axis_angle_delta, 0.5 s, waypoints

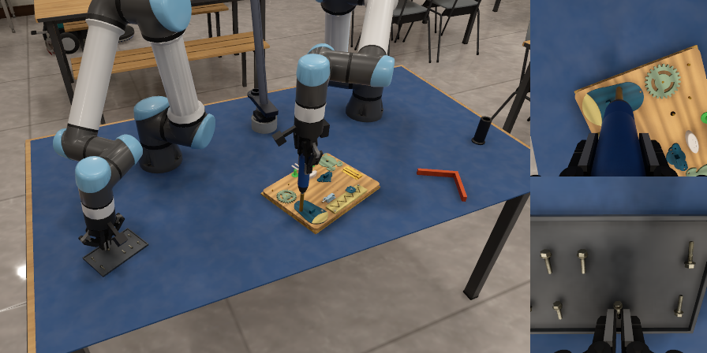R 412 -652 30, -18 -9 -98, 44 -90 0, 4. L 505 -96 206, -1 0 -100, -100 3 1, 32. Camera 1337 -579 925, -71 31 -63, 40 92 1

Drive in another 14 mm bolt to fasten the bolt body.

right position: 0.0 0.0 0.0; gripper: 0.0
left position: 0.0 0.0 -0.6; rotation: -0.99 -0.05 -0.11 0.2; gripper: 0.0
